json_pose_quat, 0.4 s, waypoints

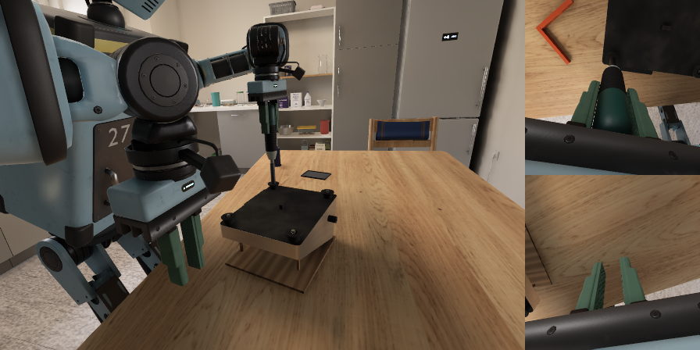R 395 -306 216, 0 0 -100, -18 -98 0, 20. L 387 158 298, 0 0 -100, -35 -94 0, 33. Base. Camera 566 -530 419, -27 90 -34, 96 27 -7
{"right": {"position": [0.395, -0.306, 0.216], "rotation": [0.002, -0.996, 0.090, 0.001], "gripper": 0.020}, "left": {"position": [0.387, 0.158, 0.298], "rotation": [0.001, 0.984, -0.176, 0.001], "gripper": 0.033}, "base": [0.000, 0.000, 0.000]}

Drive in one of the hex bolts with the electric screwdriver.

{"left": {"position": [0.387, 0.159, 0.294], "rotation": [0.001, 0.984, -0.177, 0.000], "gripper": 0.023}}
